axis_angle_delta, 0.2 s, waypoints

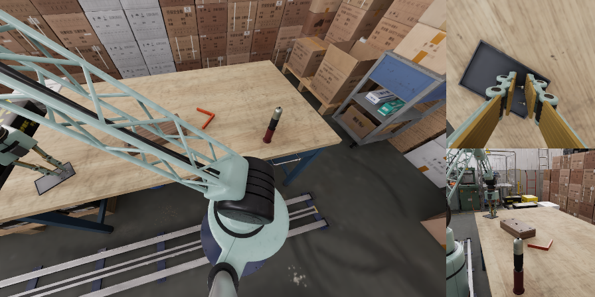R 868 278 27, 1 0 -100, 18 -98 0, 19. Base. Camera 16 148 668, 29 -49 -82, -86 -51 0

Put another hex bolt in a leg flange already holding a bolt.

position: 0.0 0.0 -0.1; rotation: -0.13 -0.98 -0.16 0.1; gripper: 1.1
base: 0.0 0.0 0.0
